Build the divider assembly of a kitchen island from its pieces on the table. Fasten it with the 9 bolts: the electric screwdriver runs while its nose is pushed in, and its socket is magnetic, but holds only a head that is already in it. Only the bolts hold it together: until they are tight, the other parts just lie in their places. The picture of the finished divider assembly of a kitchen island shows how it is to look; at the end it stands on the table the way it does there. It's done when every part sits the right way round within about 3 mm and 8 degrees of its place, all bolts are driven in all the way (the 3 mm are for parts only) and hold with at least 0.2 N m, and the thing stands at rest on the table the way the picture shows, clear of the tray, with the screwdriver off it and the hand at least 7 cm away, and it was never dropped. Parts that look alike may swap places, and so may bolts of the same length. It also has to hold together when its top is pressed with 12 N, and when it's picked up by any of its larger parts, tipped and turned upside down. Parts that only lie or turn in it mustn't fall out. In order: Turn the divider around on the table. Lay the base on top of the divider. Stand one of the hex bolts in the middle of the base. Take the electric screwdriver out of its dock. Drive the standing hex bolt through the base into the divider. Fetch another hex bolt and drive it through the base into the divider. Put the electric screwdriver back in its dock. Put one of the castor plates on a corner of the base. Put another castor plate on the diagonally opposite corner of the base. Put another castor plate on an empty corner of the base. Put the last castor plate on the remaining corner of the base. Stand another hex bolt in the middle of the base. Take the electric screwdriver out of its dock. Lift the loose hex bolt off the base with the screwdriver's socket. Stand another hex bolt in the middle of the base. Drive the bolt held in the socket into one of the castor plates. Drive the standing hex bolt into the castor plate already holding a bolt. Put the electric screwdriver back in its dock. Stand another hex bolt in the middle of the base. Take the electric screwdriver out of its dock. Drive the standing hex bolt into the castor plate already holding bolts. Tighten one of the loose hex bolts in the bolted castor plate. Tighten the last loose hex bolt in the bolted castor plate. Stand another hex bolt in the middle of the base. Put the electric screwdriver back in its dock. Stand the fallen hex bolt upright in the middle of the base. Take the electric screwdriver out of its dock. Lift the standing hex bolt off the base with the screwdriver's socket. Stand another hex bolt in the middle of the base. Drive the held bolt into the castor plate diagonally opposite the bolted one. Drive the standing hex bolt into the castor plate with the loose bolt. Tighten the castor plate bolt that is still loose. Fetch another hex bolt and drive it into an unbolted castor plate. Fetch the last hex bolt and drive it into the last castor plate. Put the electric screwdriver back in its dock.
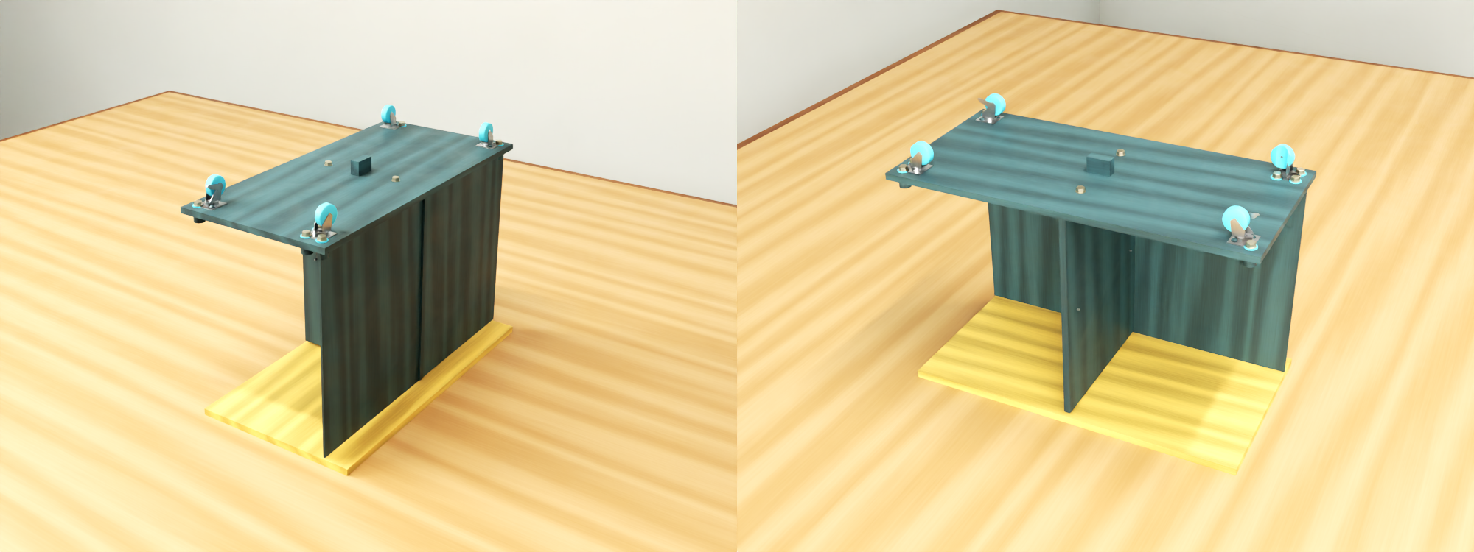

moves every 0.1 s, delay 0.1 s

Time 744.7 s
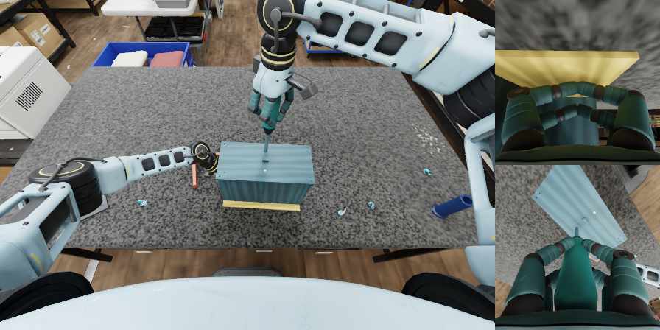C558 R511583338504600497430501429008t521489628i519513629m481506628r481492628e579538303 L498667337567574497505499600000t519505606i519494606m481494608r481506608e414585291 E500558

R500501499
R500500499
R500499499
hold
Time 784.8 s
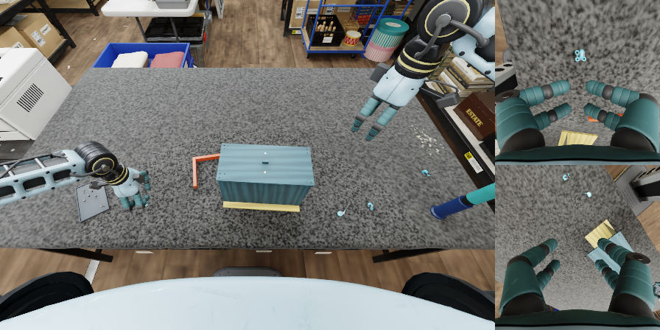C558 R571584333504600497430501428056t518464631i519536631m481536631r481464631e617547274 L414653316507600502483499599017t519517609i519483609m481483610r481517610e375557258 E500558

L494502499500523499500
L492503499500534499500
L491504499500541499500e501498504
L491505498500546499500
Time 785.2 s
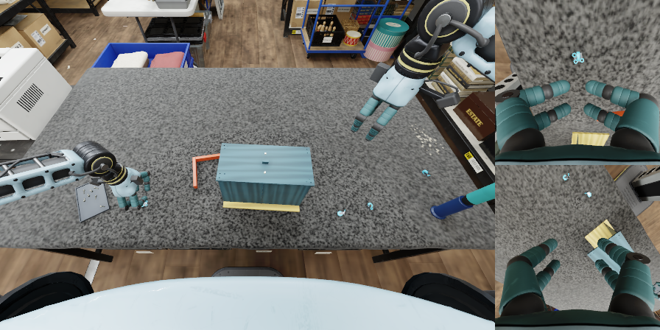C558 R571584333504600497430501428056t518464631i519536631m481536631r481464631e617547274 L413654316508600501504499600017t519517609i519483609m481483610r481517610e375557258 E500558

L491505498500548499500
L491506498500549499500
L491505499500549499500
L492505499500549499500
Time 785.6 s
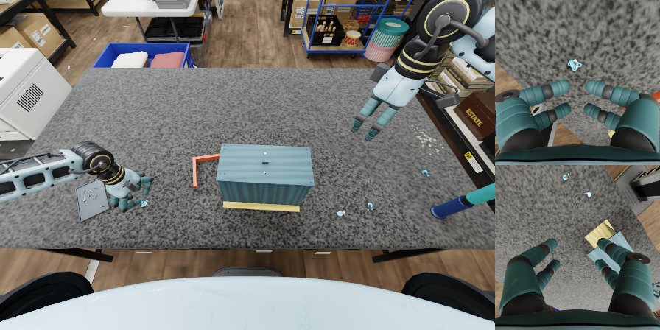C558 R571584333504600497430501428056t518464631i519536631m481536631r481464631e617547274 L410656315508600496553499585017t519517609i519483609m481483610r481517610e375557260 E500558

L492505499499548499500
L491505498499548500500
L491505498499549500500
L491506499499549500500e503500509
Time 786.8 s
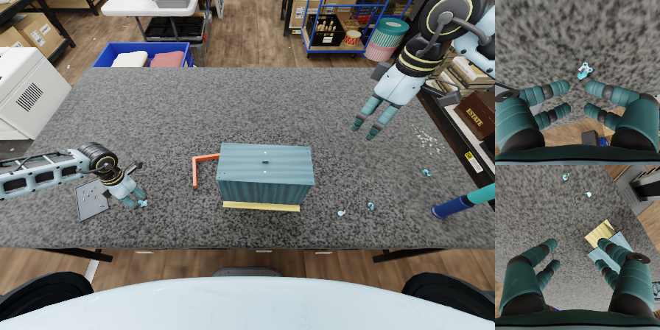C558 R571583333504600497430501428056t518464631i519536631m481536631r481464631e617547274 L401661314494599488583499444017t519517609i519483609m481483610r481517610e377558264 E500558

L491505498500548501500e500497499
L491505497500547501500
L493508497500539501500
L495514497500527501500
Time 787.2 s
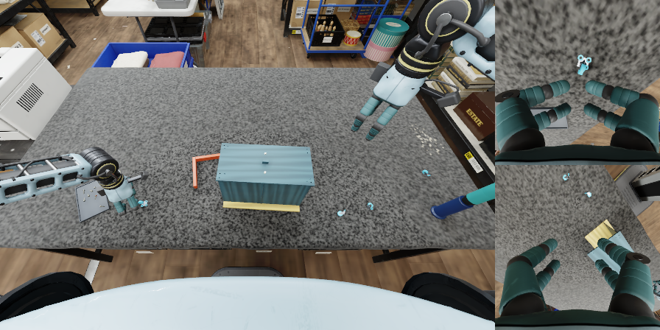C558 R571584333504600497430501428056t518464631i519536631m481536631r481464631e617547274 L398663313488599493542499409017t519517609i519483609m481483610r481517610e377558264 E500558

L498514499
L499510499500506500500
L500505499500502500500
hold
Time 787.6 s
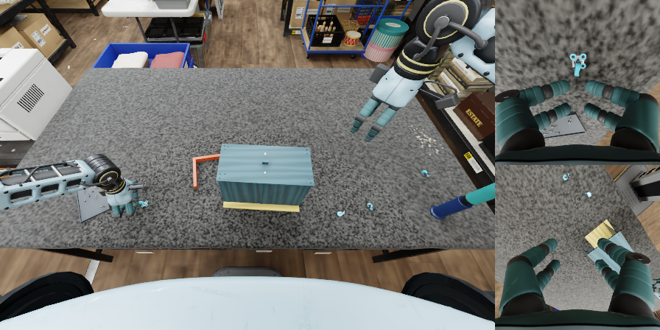C558 R571585333504600497430501428056t518464631i519536631m481536631r481464631e617547274 L396668313486599496520499402017t519517609i519483609m481483610r481517610e378559264 E500558

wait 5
L500499499
hold
hold
hold
hold
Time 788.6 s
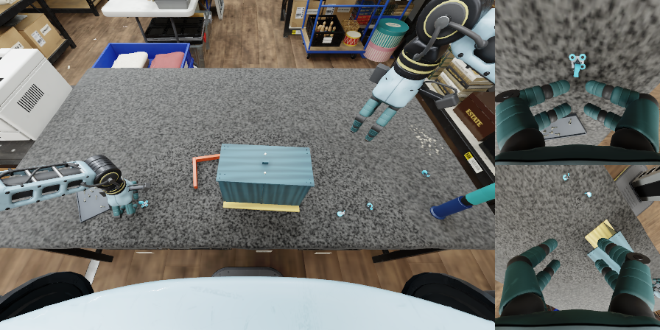C558 R571585333504600497430501428056t518464631i519536631m481536631r481464631e617547274 L396668313486599496520499402017t519517609i519483609m481483610r481517610e378560264 E500558

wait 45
L501500499
L505503500500499500500
L508507501
L508510501
L506511500501499500500
L504508499
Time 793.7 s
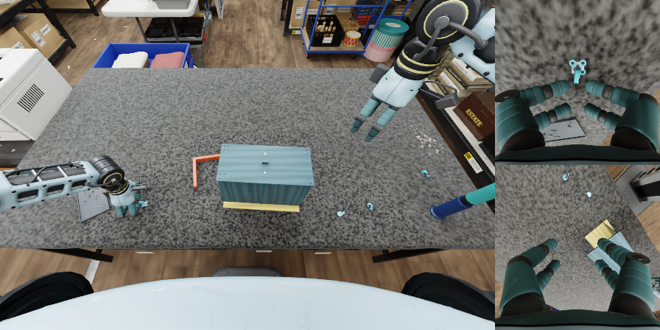C558 R571585333504600497430501428056t518464631i519536631m481536631r481464631e617547274 L398670313486599496520499402017t519517609i519483609m481483610r481517610e379561266 E500558

L501505499
hold
L500500500500500500500
hold
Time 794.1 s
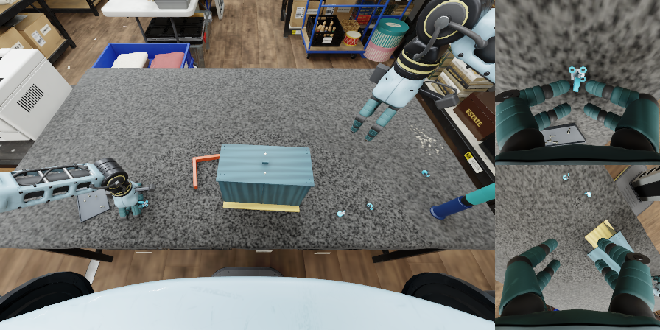C558 R571585333504600497430501428056t518464631i519536631m481536631r481464631e617547274 L399672313486599496521499402017t519517609i519483609m481483610r481517610e379562267 E500558

hold
hold
Lt500495500i500505500m500506500r500495500
hold
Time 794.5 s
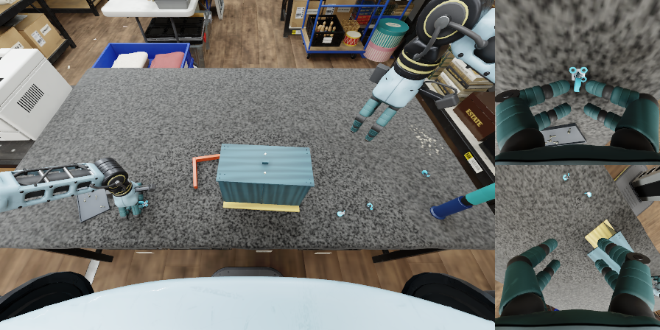C558 R571585333504600497430501428056t518464631i519536631m481536631r481464631e617547274 L399672314486599496521499402017t519517609i519483609m481483610r481517610e379562267 E500558

Lt500495500i500505500r500495500
Lt500495500i500505500m500506500r500494500
Lt500495500i500505500m500506500r500495500
Lt500495500i500505500r500495500
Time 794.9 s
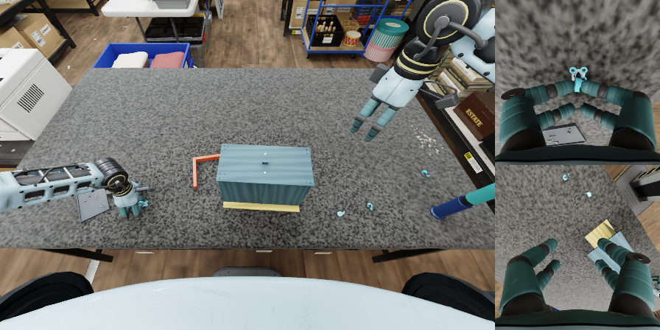C558 R571585333504600497430501428056t518464631i519536631m481536631r481464631e617547274 L399672314486599496521499402005t519510609i519489609m481490610r481510610e379562267 E500558

Lt500500499i500500499m500505500r500495500
Lt500499498i500503497m500502498r500498498
Lt500497497i500505495m500503496r500497496
Lt500496497i500507495m500504494r500495494
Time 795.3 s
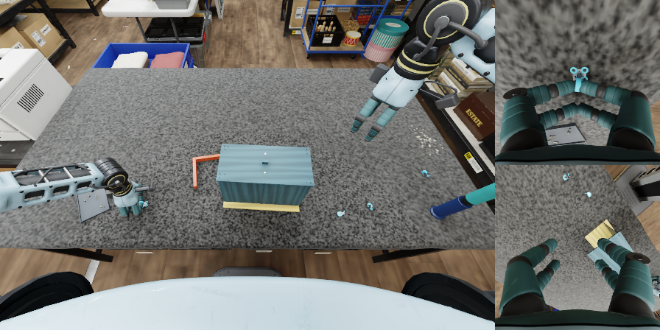C558 R571585333504600497430501428056t518464631i519536631m481536631r481464631e617547274 L399672314486599496521499402003t519509609i519490609m481494610r481507610e379562267 E500558

Lm500504496r500496496
Li500506497m500504497r500496497
hold
hold
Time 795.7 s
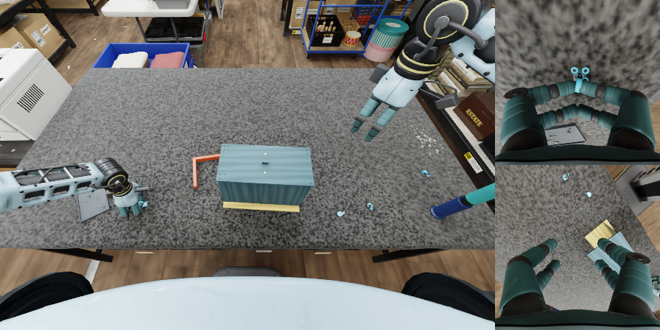C558 R571585333504600497430501428056t518464631i519536631m481536631r481464631e617547274 L399672314486599496521499402001t519508608i519491608m481494607r481506607e379562267 E500558

hold
hold
L500499499
L500498499
L500496499
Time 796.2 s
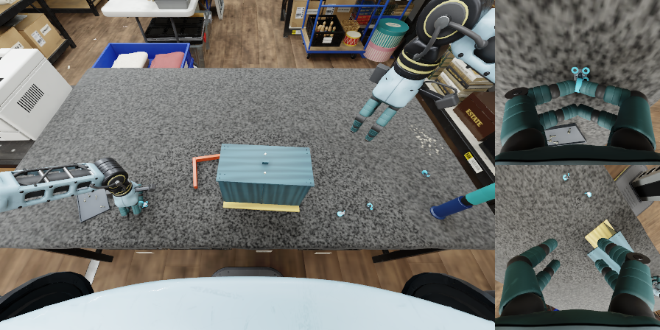C558 R571585333504600497430501428056t518464631i519536631m481536631r481464631e617547274 L399672314486599496521499402001t519508608i519491609m481494607r481506607e379562267 E500558

L500494499
L500490499
L500485499
L500485499
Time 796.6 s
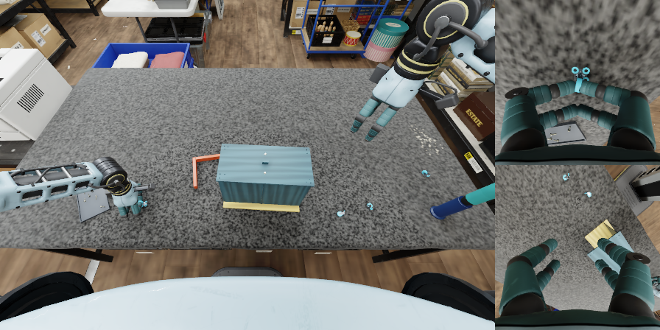C558 R571585333504600497430501428056t518464631i519536631m481536631r481464631e617547274 L399671314486599496521499402001t519508608i519491609m481494608r481506607e379561267 E500558

L500489499
L500494499
hold
hold
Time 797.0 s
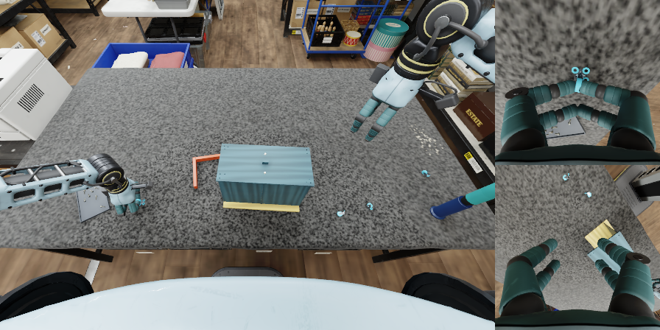C558 R571585333504600497430501428056t518464631i519536631m481536631r481464631e617547274 L398667314486599496521499402001t519508608i519491609m481494608r481506607e378560265 E500558

Lt500497499
hold
hold
hold
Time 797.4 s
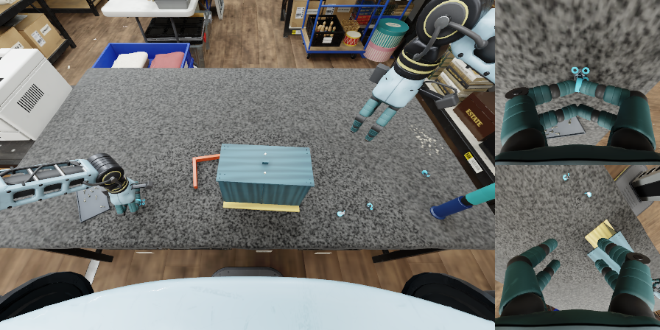C558 R571585333504600497430501428056t518464631i519536631m481536631r481464631e617547274 L399667314486599496521499402001t519508609i519491609m481494608r481506607e378560265 E500558

Li500506496
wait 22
Li500505496
Lt500497498
hold
hold
hold
hold
hold
hold
hold
hold
hold
hold
hold
hold
hold
hold
hold
hold
hold
hold
L501498499
L505490500
L510479500
L519465500
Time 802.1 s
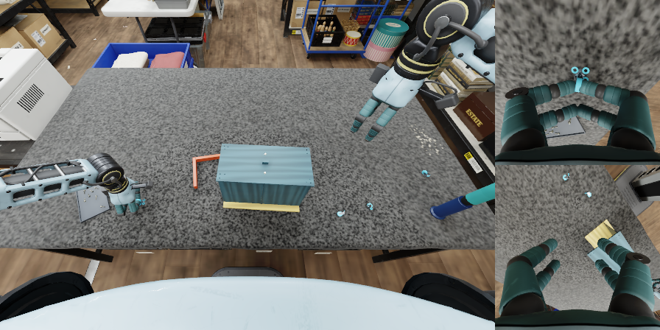C558 R571585333504600497430501428056t518464631i519536631m481536631r481464631e617547274 L399666314486599496521499402001t519508609i519492609m481494608r481506607e378559265 E500558

L526454499
L531446499
L532442499
L534443500
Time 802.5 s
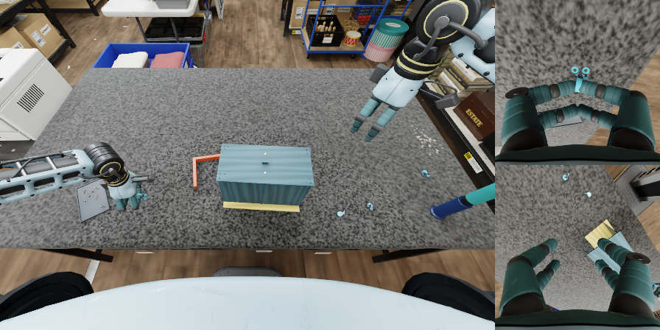C558 R571585333505600497430501428056t518464631i519536631m481536631r481464631e617547274 L406654314486599496521500402001t519508609i519492609m481494608r481506607e376556262 E500558

L534446500499499500500
L534452501499496500500e504489513
L534458501500490500500
L535465501500478500500
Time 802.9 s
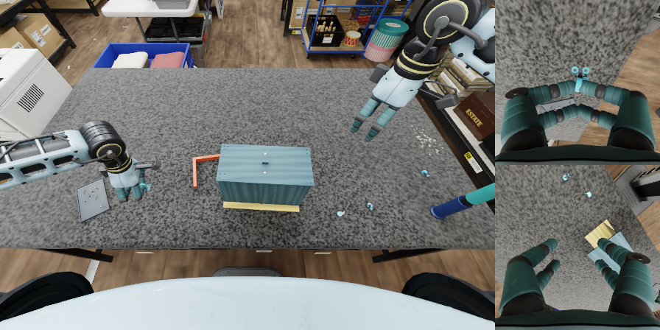C558 R571585333504600497430501428056t518464631i519536631m481536631r481464631e617547274 L417636314486599497522500402001t519508609i519492609m481494608r481506607e376553263 E500558

L537471500501466500500
L538478500501458500500
L539484501501454501500e517496530
Re499501502 L539489501501452501500
